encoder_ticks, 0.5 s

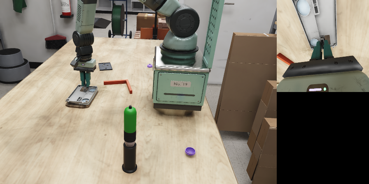R joints -7 52 -15 116 44 17 49, 424 -65 56, 3 0 -100, 100 -6 3, 12. Camera 110 936 563, 5 -88 -47, -100 -7 3
1966,2635,1883,3364,2545,2237,2607,12

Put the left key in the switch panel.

1972,2645,1891,3360,2550,2228,2603,9
